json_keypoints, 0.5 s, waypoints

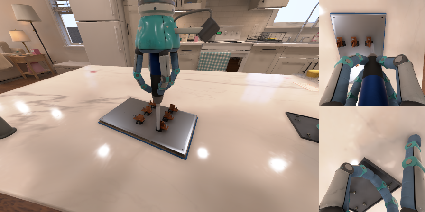R 398 -472 10, 2 -1 -100, 54 84 0, 0, tips 0 -5 111, 82 0 119, 0 5 111, -77 0 121. L 396 30 161, -1 -1 -100, -91 -41 1, 23, tips 0 19 122, 17 0 122, 0 -17 122, -19 0 122. Base. Camera 165 7 262, 83 7 -56, 8 -100 0
{"right": {"points": [395.7, -469.9, 129.7, 392.2, -480.0, 9.7, 402.9, -463.1, 9.7], "thumb": [0.0, -5.4, 110.5], "index": [82.1, 0.0, 119.4], "middle": [0.0, 5.0, 110.6], "ring": [-77.3, 0.0, 121.2]}, "left": {"points": [397.1, 31.2, 280.9, 376.5, 21.2, 161.1, 416.1, 39.0, 160.7], "thumb": [0.0, 19.5, 121.7], "index": [17.4, 0.0, 121.8], "middle": [0.0, -17.3, 121.5], "ring": [-19.4, 0.0, 121.7]}, "base": [0.0, 0.0, 0.000]}

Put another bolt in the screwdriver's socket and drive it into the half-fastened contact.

{"right": {"points": [395.9, -470.1, 129.2, 392.0, -480.0, 9.3, 402.7, -463.1, 9.2], "thumb": [0.0, -0.8, 107.2], "index": [84.6, 0.0, 116.8], "middle": [0.0, -2.1, 105.1], "ring": [-75.1, 0.0, 122.2]}, "left": {"points": [396.5, 30.9, 277.0, 382.9, 24.1, 157.1, 408.8, 35.8, 156.9], "thumb": [0.0, -7.6, 103.7], "index": [-21.6, -2.0, 85.8], "middle": [-1.0, 21.7, 86.5], "ring": [20.6, -2.0, 88.2]}}
